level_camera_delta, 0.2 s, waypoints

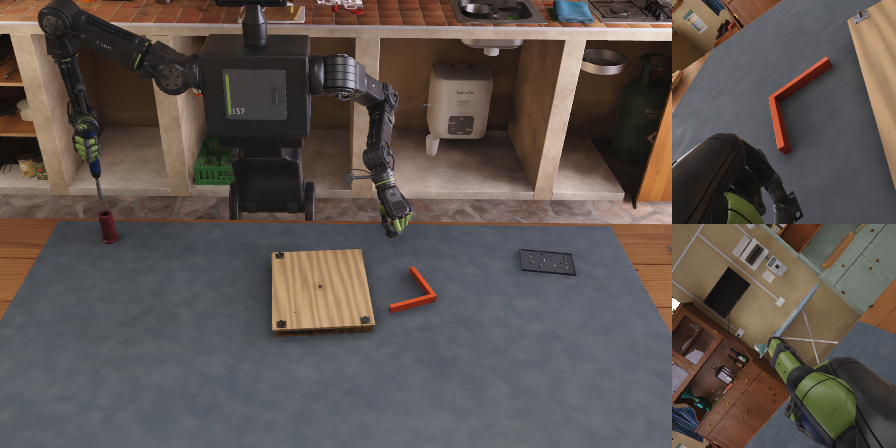R -597 874 1614, 86 0 -51, -51 0 -86, 0, tips 66 95 80, 22 48 78, 5 47 78, -12 45 77, -29 47 73. L 166 1141 1585, 3 100 -4, -49 5 87, 0, tips 18 -38 106, 19 -56 107, 7 -44 65, -10 -42 58, -22 -41 53. Base. Camera 1201, 1 57 82, 100 -1 0

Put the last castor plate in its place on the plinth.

R500500500501500501500t498501500i500500496m500501496r500499496l500500499 L467502485499522500500t500497499i501503499m500500500r500501500l500500500 B500500500
